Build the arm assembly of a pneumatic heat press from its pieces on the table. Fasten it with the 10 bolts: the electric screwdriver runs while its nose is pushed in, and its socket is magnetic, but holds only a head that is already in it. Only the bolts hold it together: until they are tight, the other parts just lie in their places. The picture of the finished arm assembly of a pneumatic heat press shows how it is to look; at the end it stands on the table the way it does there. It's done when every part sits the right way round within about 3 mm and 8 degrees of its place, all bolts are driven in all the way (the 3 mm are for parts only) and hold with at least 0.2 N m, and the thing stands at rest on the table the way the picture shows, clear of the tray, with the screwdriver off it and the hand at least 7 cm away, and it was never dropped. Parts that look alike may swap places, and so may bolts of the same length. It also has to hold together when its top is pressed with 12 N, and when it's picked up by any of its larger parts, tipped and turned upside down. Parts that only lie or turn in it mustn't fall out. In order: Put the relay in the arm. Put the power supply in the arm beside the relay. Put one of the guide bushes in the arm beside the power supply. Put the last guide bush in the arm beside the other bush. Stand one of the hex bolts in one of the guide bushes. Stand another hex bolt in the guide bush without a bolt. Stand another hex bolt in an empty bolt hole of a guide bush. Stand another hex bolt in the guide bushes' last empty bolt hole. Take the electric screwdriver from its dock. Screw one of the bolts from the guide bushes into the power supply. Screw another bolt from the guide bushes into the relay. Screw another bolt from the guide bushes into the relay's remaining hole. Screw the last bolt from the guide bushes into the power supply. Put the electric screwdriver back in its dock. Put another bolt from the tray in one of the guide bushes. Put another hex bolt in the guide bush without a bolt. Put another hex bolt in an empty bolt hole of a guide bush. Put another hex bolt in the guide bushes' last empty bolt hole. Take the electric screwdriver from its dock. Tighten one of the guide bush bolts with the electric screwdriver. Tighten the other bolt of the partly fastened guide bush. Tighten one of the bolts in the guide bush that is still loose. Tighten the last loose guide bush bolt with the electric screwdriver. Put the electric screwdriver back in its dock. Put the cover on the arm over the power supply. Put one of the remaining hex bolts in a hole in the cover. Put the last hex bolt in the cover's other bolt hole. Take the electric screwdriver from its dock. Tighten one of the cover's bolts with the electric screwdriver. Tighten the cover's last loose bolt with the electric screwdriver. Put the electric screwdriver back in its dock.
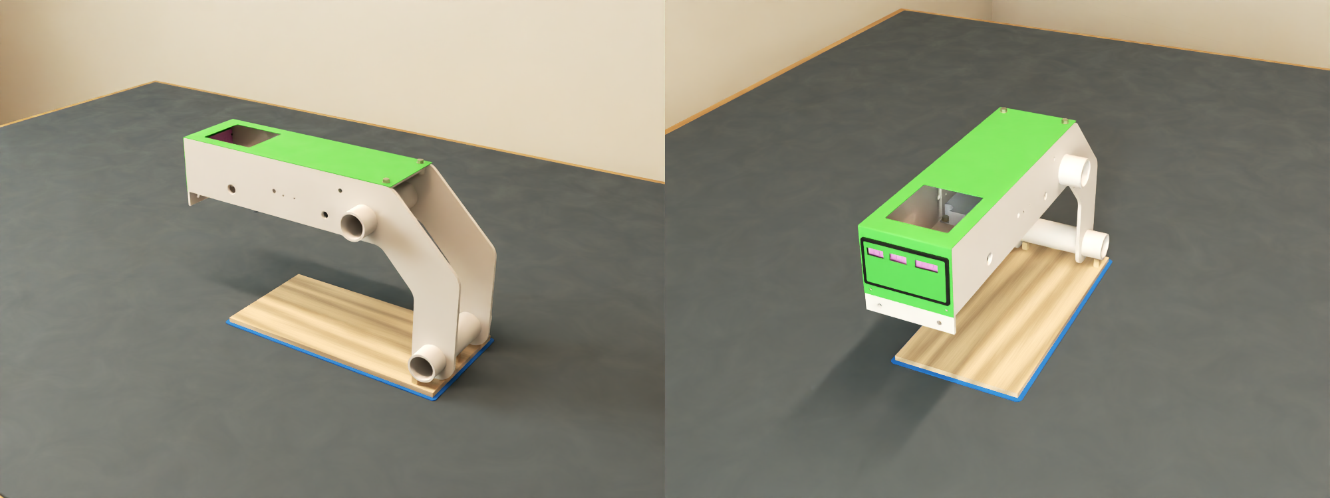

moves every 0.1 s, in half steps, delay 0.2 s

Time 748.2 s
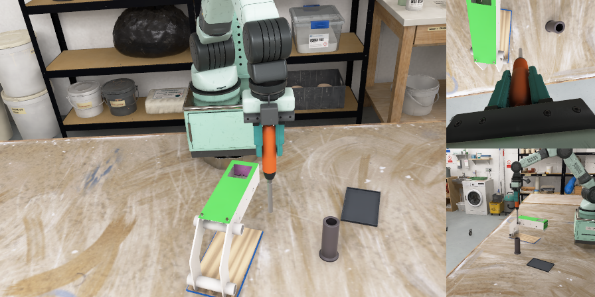C532 R511619432500600500600500508029e497537509

R424474485500438500500
R429476486500440500500e467502495
R449494488500456500500
R469512493500474500500
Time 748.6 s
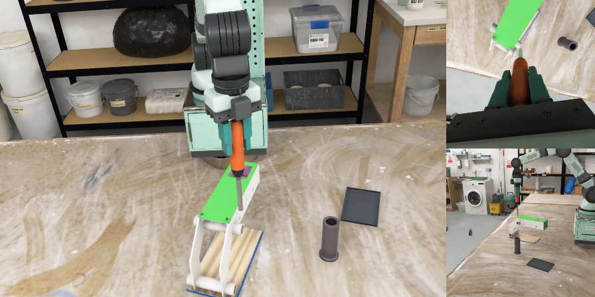C532 R495614428501600500586500551029e489536508

R488518497500488500500
R494514501
R500508500
R500504500
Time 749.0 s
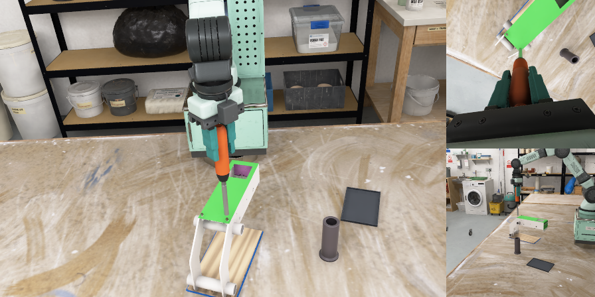C532 R490617428501600500579499561029e487537506

hold
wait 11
R500500498
R500500496
hold
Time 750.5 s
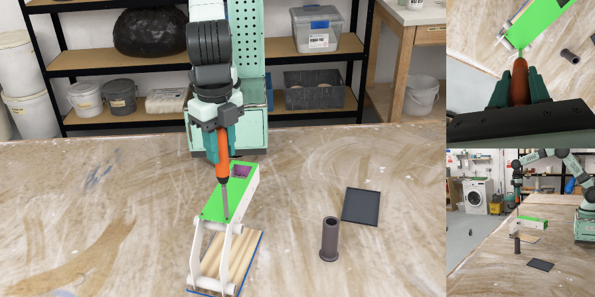C532 R490618428501600500579499561029e487538506

R500502500
R500504500
R500504500
R500504500
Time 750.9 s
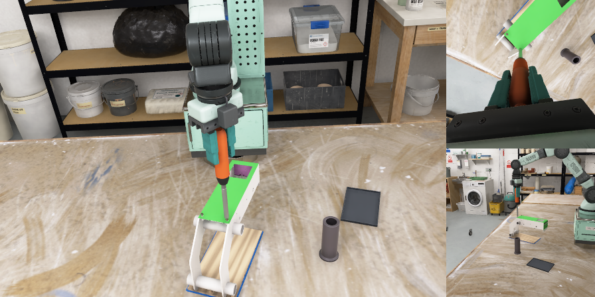C532 R490618427501600500579499561029e487538506

R500504500
R500498500
hold
hold
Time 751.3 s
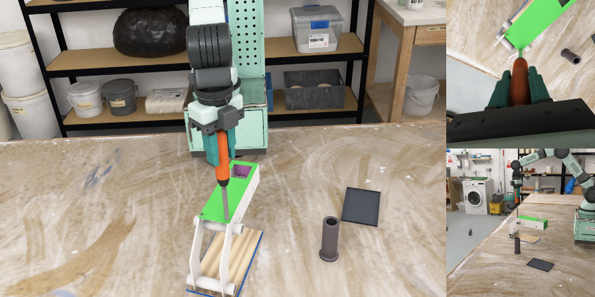C532 R490619427501600500579499561029e487538505

hold
hold
hold
hold
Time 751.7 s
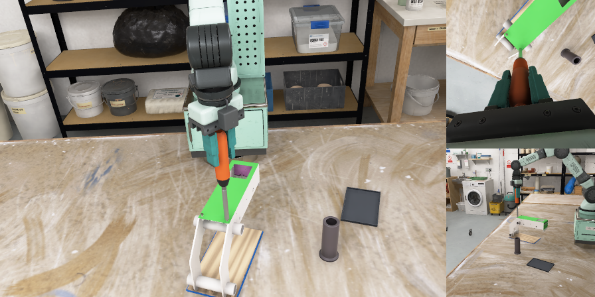C532 R490619427501600500579499561029e487538506

R500502500
R500508500
R500512500
R500516500
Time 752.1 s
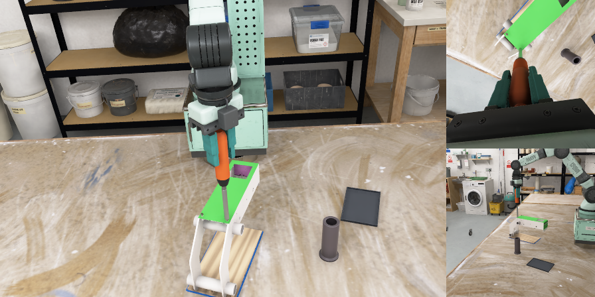C532 R491619427501600500579499561029e487538505

hold
hold
hold
hold
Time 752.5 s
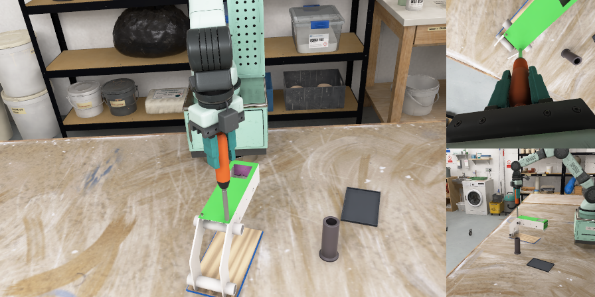C532 R491620427501600500579499561029e487538505

R500510500
hold
hold
hold
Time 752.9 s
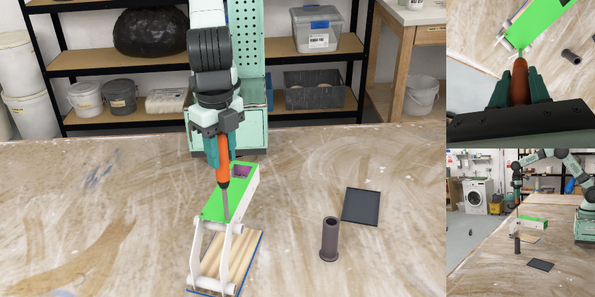C532 R491620427501600500579499561029e487538505

hold
R500510500
hold
hold
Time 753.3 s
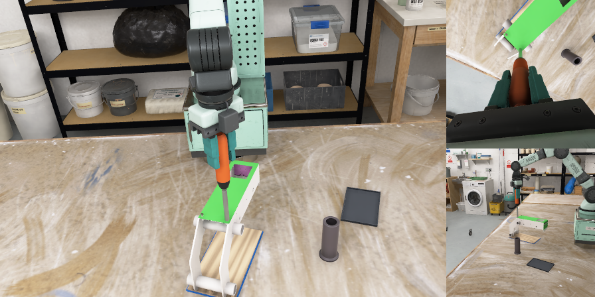C532 R491621427501600500579499561029e487538505

hold
hold
hold
R500510500
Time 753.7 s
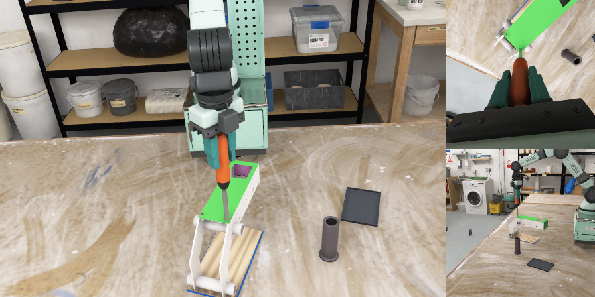C532 R491621427501600500579499561029e487539505

hold
hold
hold
hold
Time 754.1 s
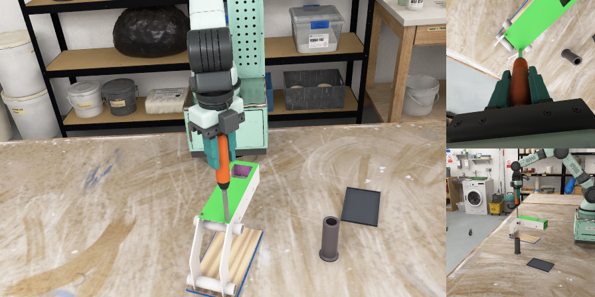C532 R491621427501600500579499561029e487539505

hold
hold
R500510500
hold
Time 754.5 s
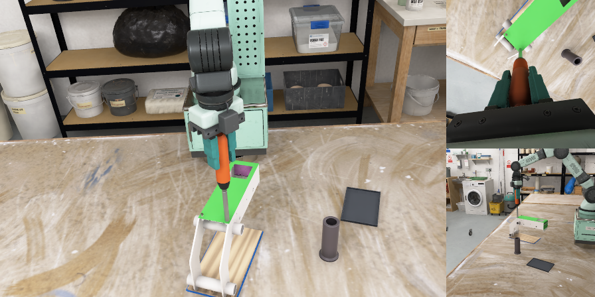C532 R491621427501600500579499561029e487539505

hold
hold
hold
hold
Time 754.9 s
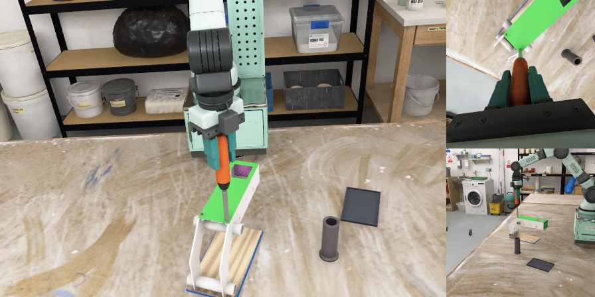C532 R491621427501600500579499562029e487539505

hold
hold
hold
Re484502497
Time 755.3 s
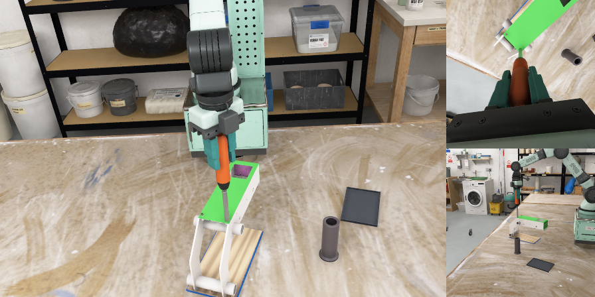C532 R491621427501600500579499561029e487539505

hold
R498496500500500500500
R498476500
R479472510
R450474520498500500500
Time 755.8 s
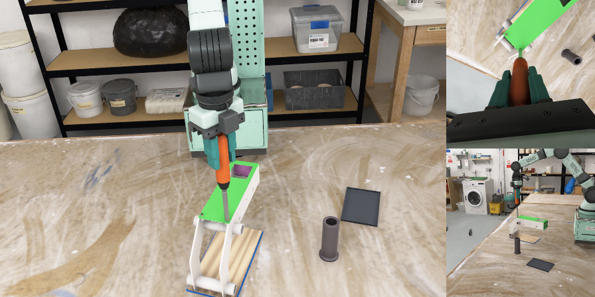C532 R491620427501600500579499561029e485538505

R434486526498500498500
R444494521
R463500515
R479504510500500500500
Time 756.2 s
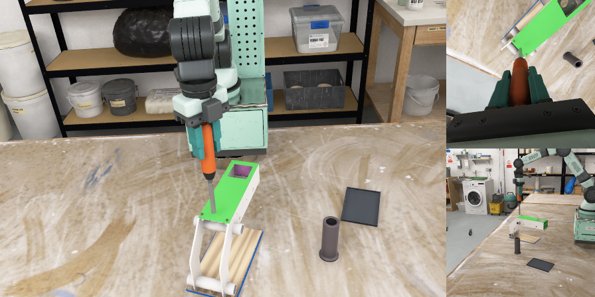C532 R480616431501600499579500561029e480534511

R490506503
R498506500
hold
hold
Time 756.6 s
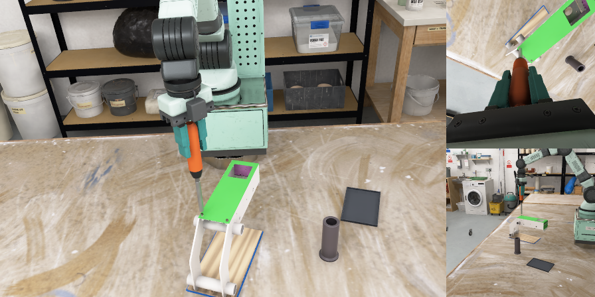C532 R476617433502600499579499561029e479534511

hold
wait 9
R498500500
R498502498
R498504498
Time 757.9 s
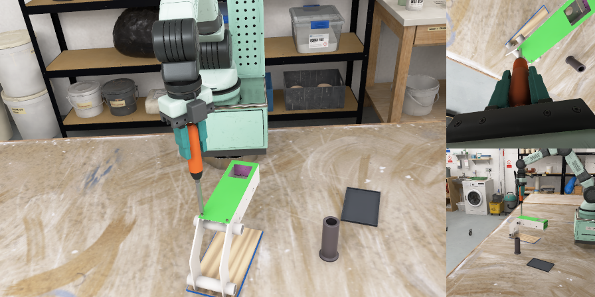C532 R476618433502600499579500561029e479534511

hold
R500502500
R500504500
R502504500
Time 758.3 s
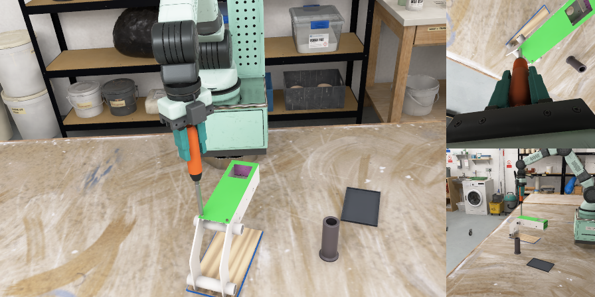C532 R476619432502600499579500561029e479534511

R500498500
hold
hold
hold
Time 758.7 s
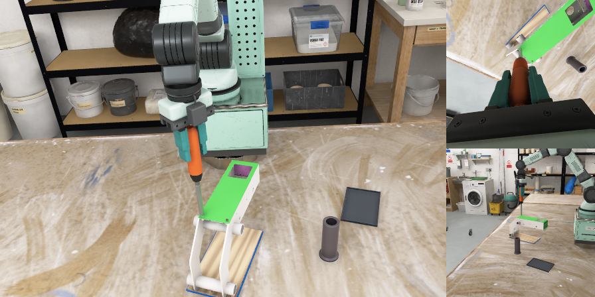C532 R476619432501600499579500561029e479535510

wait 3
R500500500
R500506500
R500512500
R500516500
hold
hold
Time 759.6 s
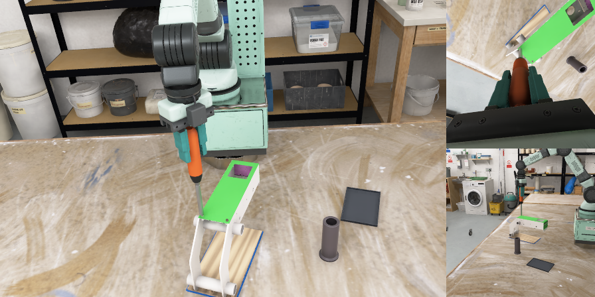C532 R476620432501600499579500561029e479535510

R502510500
hold
R500510500498500500500
hold
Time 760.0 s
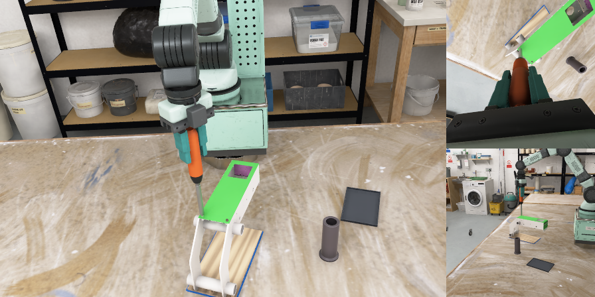C532 R476620432502600499579499561029e479535510

hold
R500508500
hold
R500510500
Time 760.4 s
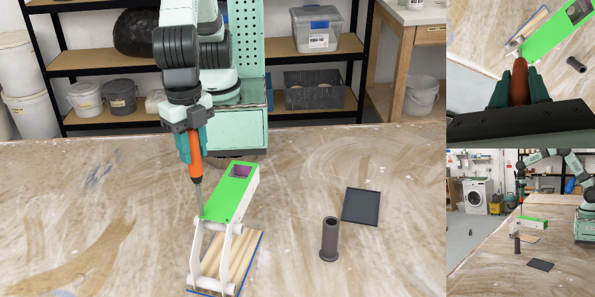C532 R476620432502600499579499562029e479535510

hold
hold
hold
hold
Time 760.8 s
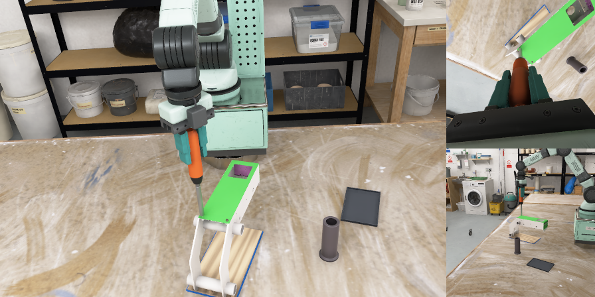C532 R476621432502600499579499562029e479535510

hold
R500510500
hold
hold
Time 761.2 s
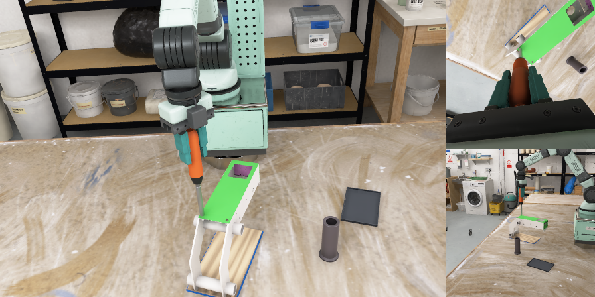C532 R476621432502600499579499562029e479535510

hold
hold
R500510500
hold
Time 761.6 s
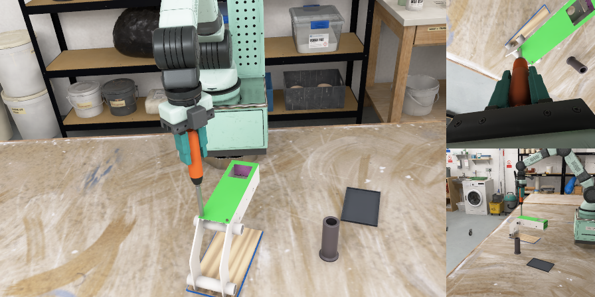C532 R476621432502600499579499562029e479535510

hold
hold
R500510500
hold
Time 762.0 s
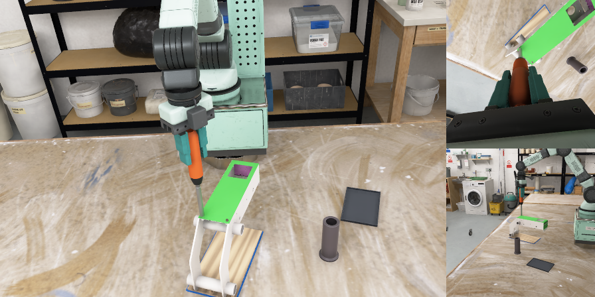C532 R476621432502600499579499562029e479535510

hold
hold
hold
hold
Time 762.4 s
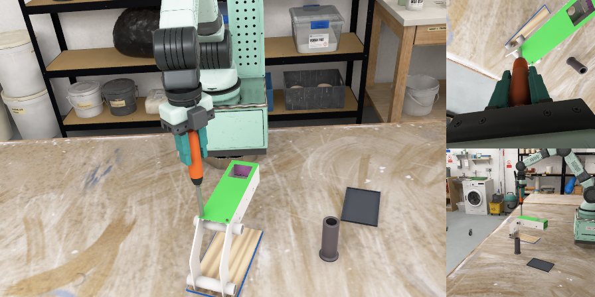C532 R476621432502600499578499562029e479535510

hold
Re490502499
hold
R500496500
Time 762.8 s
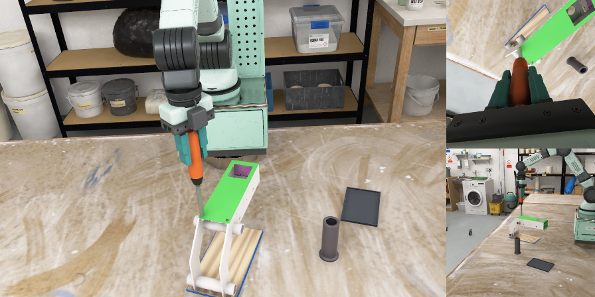C532 R476621432502600499579499562029e478535510

R502480500
R516460503498502500500
R539444505500504500500
R569458506500506500500
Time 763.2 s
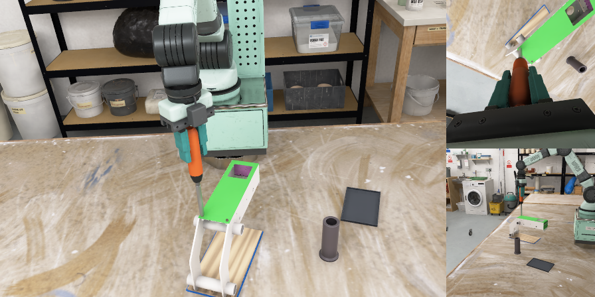C532 R477617433502600498579500561029e478534512

R589494508500506500500
R601514511500506500500
R603524511500506500500
R603528511500506500500
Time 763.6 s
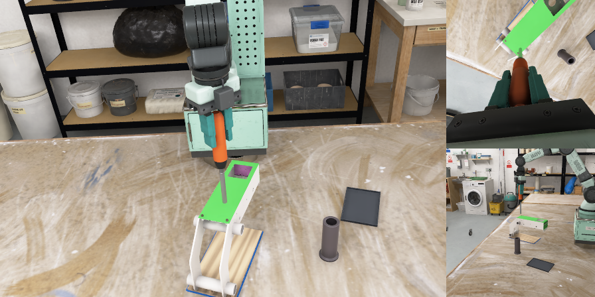C532 R495614434501600498582500557029e485532513

R599530511500506498500
R601530511500506498500
R601530507500506500500
R603530509500504500500
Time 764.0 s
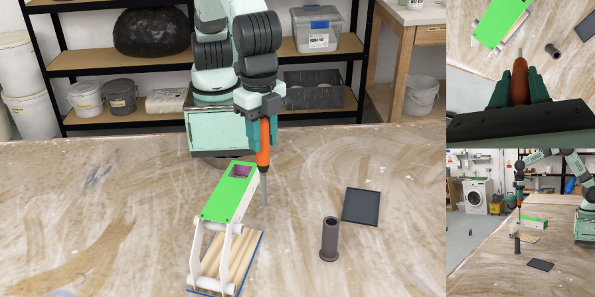C532 R517620437502600498584500554029e494534511

R601530509500504500500
R601528509500506498500
R597528510500506498500
R577526509500504500500
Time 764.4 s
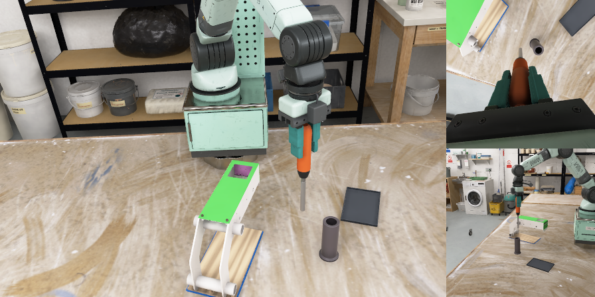C532 R539627439501600498586500550029e504539508

R551524506
R524520502
R510518501
R502510500
